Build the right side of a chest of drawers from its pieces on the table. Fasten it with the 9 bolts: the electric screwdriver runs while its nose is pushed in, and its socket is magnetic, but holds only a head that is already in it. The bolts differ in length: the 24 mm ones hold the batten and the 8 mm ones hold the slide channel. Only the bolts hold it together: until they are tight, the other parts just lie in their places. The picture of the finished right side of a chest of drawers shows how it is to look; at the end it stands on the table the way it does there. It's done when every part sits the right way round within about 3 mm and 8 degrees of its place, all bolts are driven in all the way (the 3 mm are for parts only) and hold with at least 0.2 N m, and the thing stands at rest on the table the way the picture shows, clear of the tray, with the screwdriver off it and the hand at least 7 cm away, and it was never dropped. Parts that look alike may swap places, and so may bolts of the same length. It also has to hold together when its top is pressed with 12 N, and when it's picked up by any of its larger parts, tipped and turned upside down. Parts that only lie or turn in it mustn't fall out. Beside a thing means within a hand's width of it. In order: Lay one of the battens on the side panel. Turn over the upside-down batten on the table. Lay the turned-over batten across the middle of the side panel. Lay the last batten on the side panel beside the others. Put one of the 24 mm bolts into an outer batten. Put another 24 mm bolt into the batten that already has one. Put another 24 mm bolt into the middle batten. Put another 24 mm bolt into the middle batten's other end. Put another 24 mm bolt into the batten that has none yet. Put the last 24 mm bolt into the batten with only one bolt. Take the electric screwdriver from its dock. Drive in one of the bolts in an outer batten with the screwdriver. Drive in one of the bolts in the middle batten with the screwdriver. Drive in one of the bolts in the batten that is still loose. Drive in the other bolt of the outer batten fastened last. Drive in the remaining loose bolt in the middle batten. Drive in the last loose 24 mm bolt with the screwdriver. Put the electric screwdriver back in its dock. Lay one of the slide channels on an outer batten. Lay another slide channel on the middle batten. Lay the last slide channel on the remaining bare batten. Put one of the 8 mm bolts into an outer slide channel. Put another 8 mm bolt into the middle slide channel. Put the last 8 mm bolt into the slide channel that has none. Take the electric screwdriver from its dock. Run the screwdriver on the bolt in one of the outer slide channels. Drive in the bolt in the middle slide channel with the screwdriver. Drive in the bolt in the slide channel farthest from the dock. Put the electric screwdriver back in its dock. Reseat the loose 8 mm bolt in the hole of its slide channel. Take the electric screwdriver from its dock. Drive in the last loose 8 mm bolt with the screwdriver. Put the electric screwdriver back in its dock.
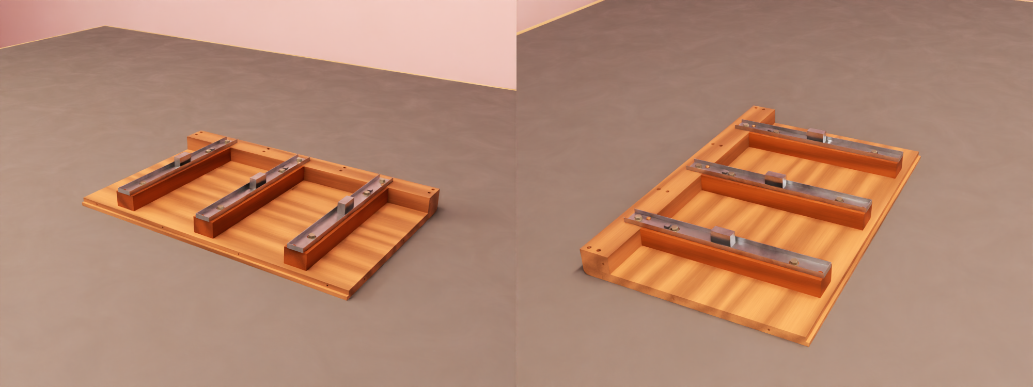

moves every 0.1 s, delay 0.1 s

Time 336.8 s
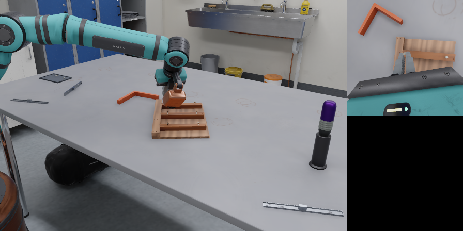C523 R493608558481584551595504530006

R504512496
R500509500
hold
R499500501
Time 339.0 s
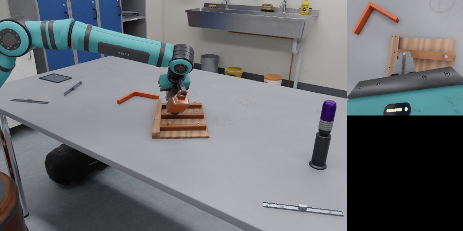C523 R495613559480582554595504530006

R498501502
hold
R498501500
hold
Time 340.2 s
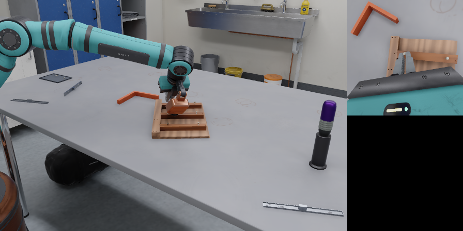C523 R495614560480582554595504530006

hold
hold
hold
hold
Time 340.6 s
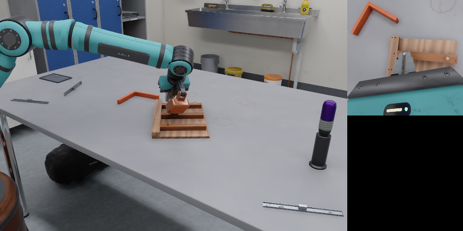C523 R495614560480582554595504530006

R499499500
hold
R498500500499500499500
R498500501
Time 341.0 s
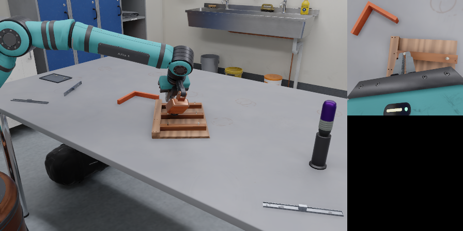C523 R495614560480582554595504530006

hold
R498499501500500500500
R498499500
R498498499
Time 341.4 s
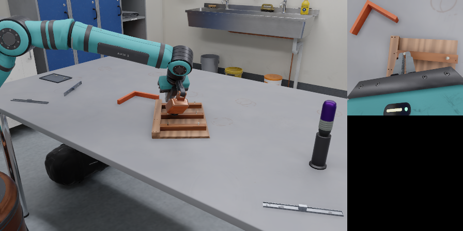C523 R495614560480582553595504530006

R499498499
R500499499
hold
R500500501
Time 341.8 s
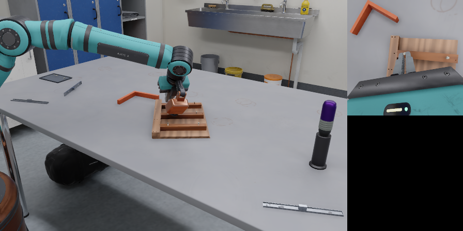C523 R494614560480582553595504530006

hold
R499499501
hold
R498499500
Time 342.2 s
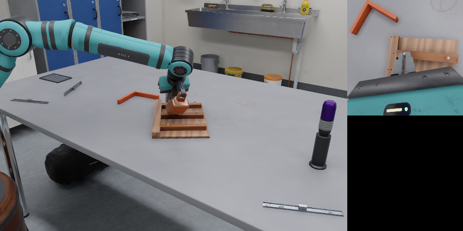C523 R495615560480582553595504530006

hold
hold
hold
hold
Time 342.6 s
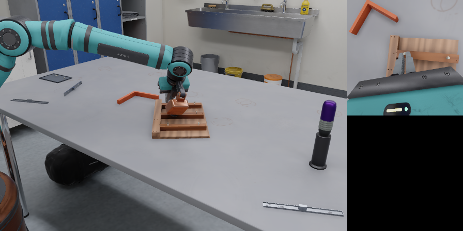C523 R494615560480582553595504530006

R499499501
R499500501
R499501501500500500514
R499500500500500500507
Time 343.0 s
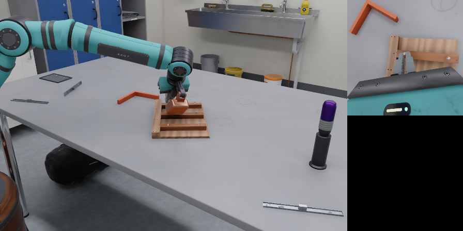C523 R495615560480582553595504530006

hold
hold
hold
hold
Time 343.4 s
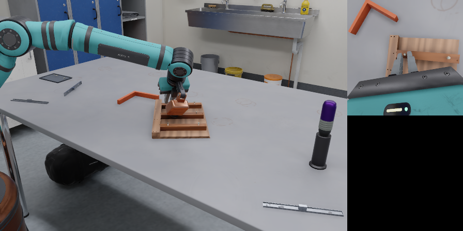C523 R495616560480582553595504530013

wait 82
R498490501
R498477501
R498461500
R498451499
R498446499
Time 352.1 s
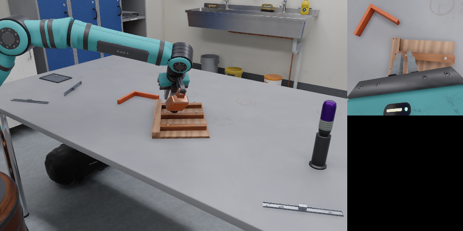C523 R494610560480582553595504530013

R498444501
R498444502
R498444502
R498444501
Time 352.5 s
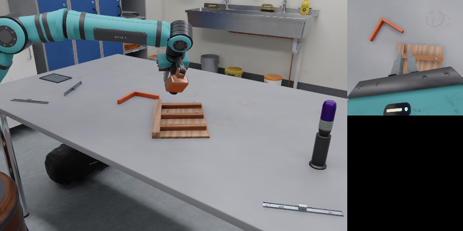C523 R494591560480582553595504529013

R499444500
R499447499
R499452499
R498461499
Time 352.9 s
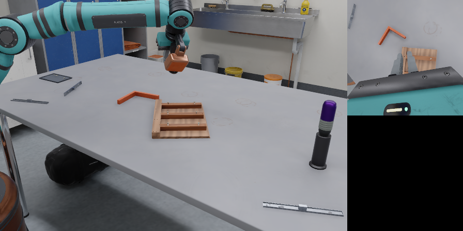C523 R494572560480582553595504529013

R498471500
R499483500
R499491501
hold
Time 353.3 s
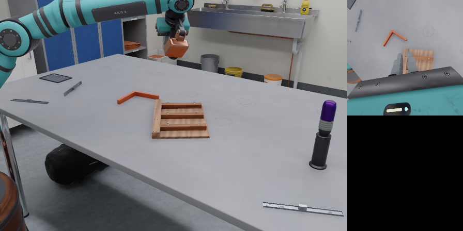C523 R494561560480582553595504529013

hold
hold
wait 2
B501496500
B504490500
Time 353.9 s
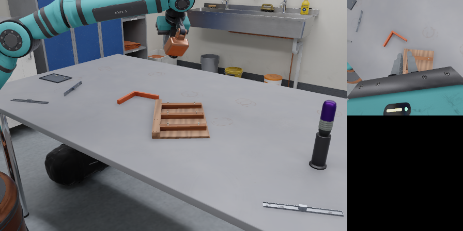C523 R494560560480582553595504530013

R499499499 B507482500
B510475500
B512467501
B515460501
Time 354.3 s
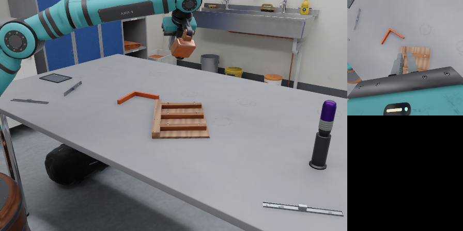C523 R500561556480582553595504529013

B517454501
B520449500
B521443500
B523439500
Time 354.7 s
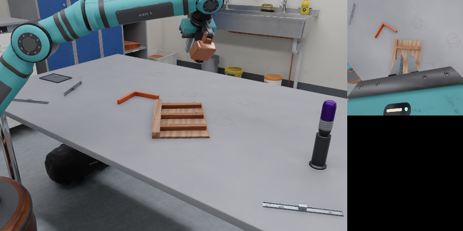C523 R517560543480582553595504530013

B524435501
B526432501
B526430501
B527429500
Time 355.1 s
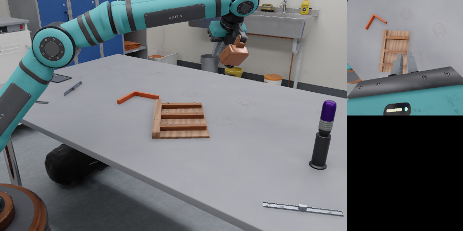C523 R540560526480582553595504530013

B527428500
B527428501
B526430501
B525433501
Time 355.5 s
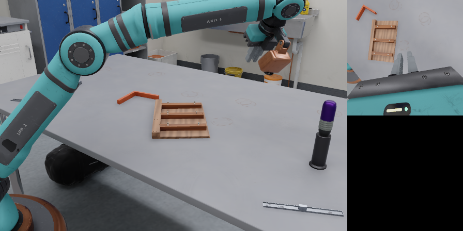C523 R565561507480582553595504530013

B524436500
B523439500
B522443500
B520448501
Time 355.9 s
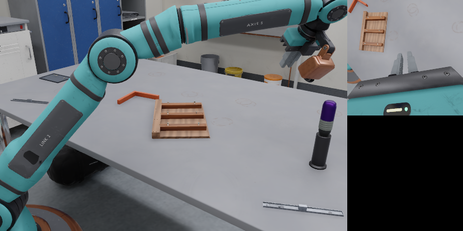C523 R587560491480582553595504530013

B517454501
B514461500
B512468500
B510475500
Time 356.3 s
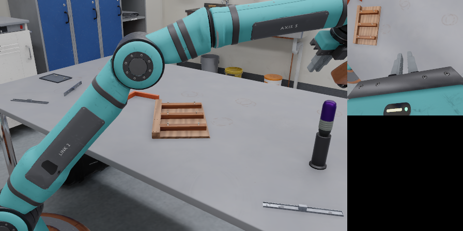C523 R602560479480582553595504530013

B507482500
B504490500
hold
hold
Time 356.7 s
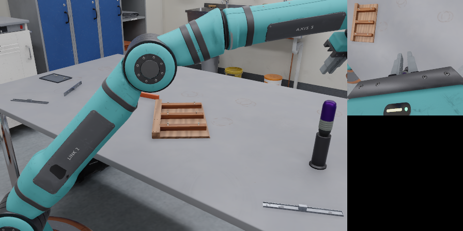C523 R608561476479582553595504530013

hold
hold
hold
hold
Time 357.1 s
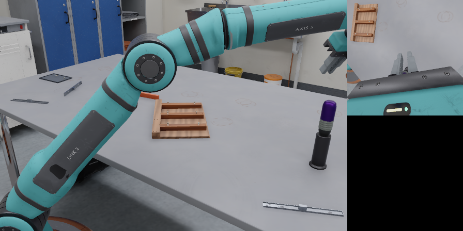C523 R608560476480582553595504530013

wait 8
R498499499499499499540
R498499497498498498540
R497501492495495495539
R496504482490489489500
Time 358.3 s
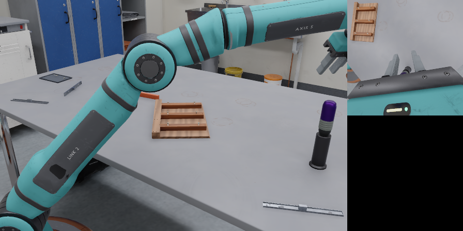C523 R608561475480583552595504531045

R495507473485483484500
R495509465480478481500
R495512461477476482500
R495512459476475483500
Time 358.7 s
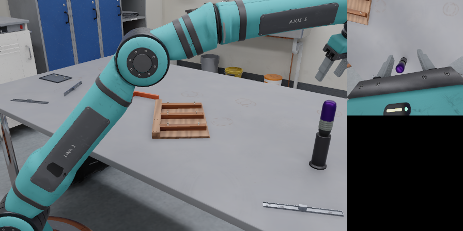C523 R607563467486592536588495547062

R495511461477476485500
R496508469480480489500
R497506479485485493500
R499508489
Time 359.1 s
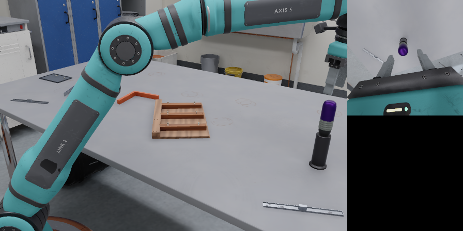C523 R606567455496599511572496569062

R499508495496496498500
R499507498
R499504500
hold
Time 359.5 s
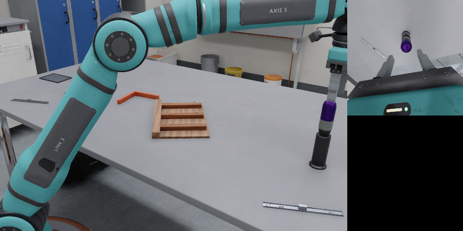C523 R606570451499600500564500577062

hold
R498499500
hold
hold
hold
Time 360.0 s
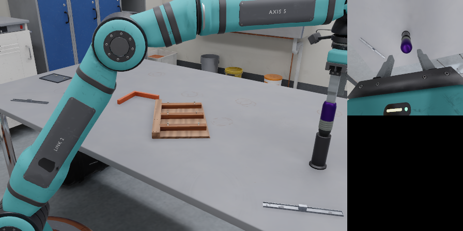C523 R606571451500600500564500576062

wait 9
R499499501
R498502502
R498506504
R496513506
R496518508
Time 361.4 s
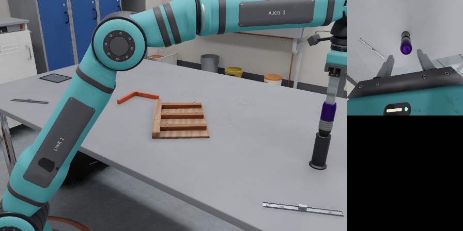C523 R605573452500600500564500576062

R496522507
R497524505501500500500
R497529502
R497532501
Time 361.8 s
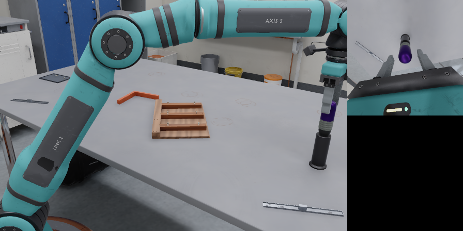C523 R605581454499600500564500576062

R497531500
R498526500
R498517500
R499508500
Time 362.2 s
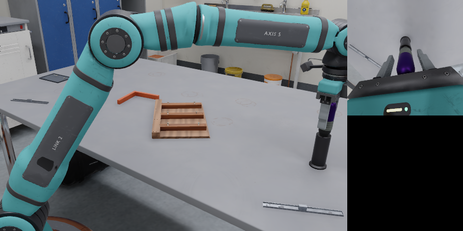C523 R604591454499600501564500576062

R499502500
hold
R499498500500500500460
R499498500500500500460
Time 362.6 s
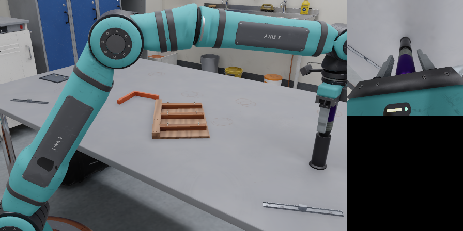C523 R604594454499600501564500576059

R499498500500500500460
R498499500499500500490
R498499500499500500490
R498499500499500500490
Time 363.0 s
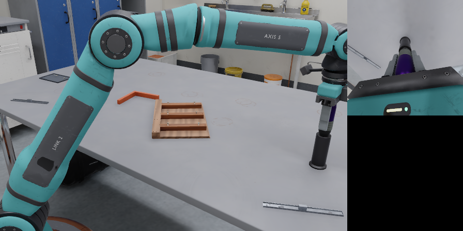C523 R605594454500600501564500576035

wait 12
R498497500
R498493500
R499483500
R499468500
R499454500
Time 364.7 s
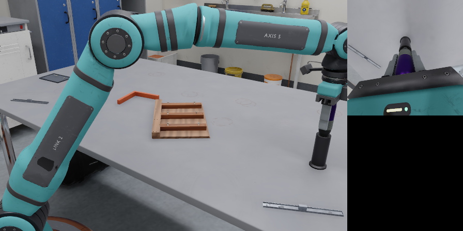C523 R604593454499600500564500576035

R499446500
R498444500
R498445500
R494452502500498500500
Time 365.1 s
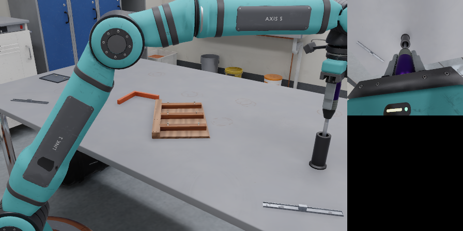C523 R605578454500600500565500576035

R488464505500494500500
R475479513500486500500
R461492521500478500500
R449501527501472500500
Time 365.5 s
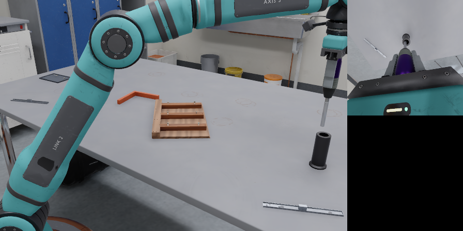C523 R602563455499600500561500579035

R443505529501468500500
R442507529501467500500
R442508528500467500500
R441508528500467500500
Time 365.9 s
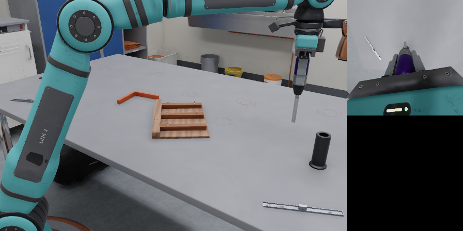C523 R583565465499600500526500596035

R441508529500467500500
R442507530501466500500
R442507530501467500500
R442507530501467500500
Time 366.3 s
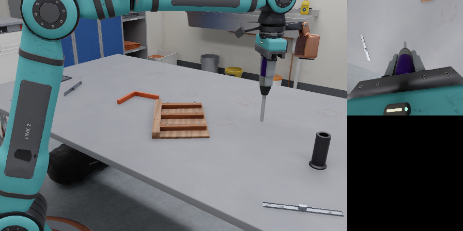C523 R566568474499600499491500600035

R442506529500467500500
R442506529500467500500
R441506530500467500500
R441506530501467500500
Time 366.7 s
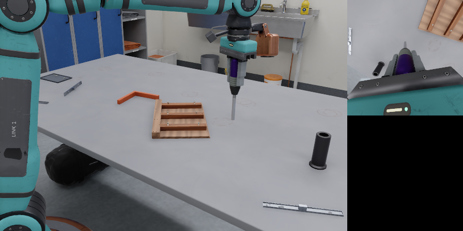C523 R546572485499600499452500588035

R441505530501466500500
R442505529500466501500
R443506529500467501500
R444507529500467501500
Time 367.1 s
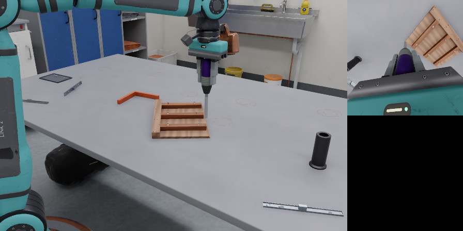C523 R524575497500600499418501557035

R445507529501467500500
R448507528501469500500
R452507525501473501500
R463508519500479501500
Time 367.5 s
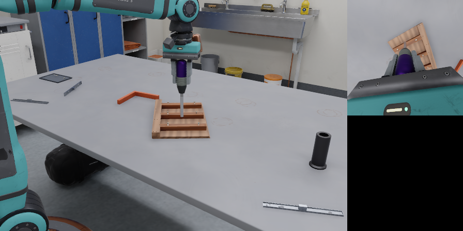C523 R504578507501600499402501520035

R477509511500487501500
R490510505
R497509501
R500505500
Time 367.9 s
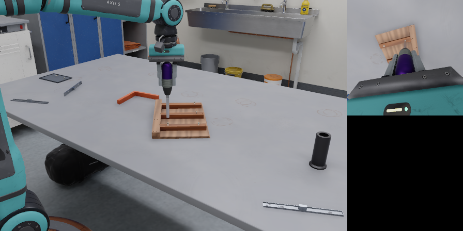C523 R495582512500600499400500501035

hold
R500499500
hold
hold
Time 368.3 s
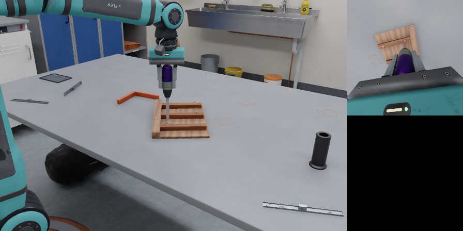C523 R495584513500600499400500501035

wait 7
R499498499
hold
hold
hold
hold
hold
hold
R499499499500499500500
R499501498
R499502498500499499500
R499503498
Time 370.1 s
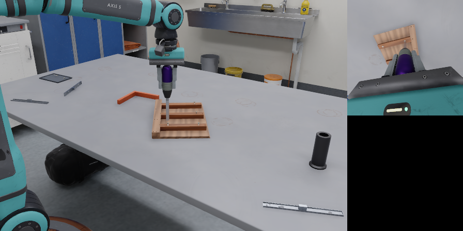C523 R495584513500600499400500500035

R498502499
R498502499
R499501500
hold
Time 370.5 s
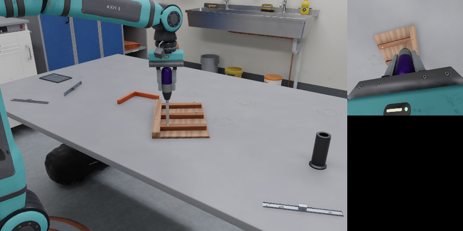C523 R494586512500600499400500500035

R500500499
R499500499
R499501499
R499501499
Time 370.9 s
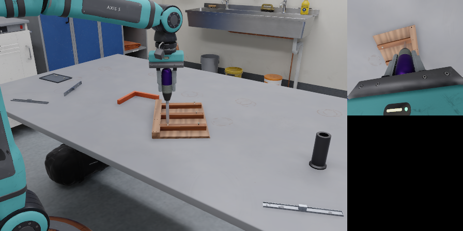C523 R494587512500600499400500500035

R499501499
R499498499
hold
hold
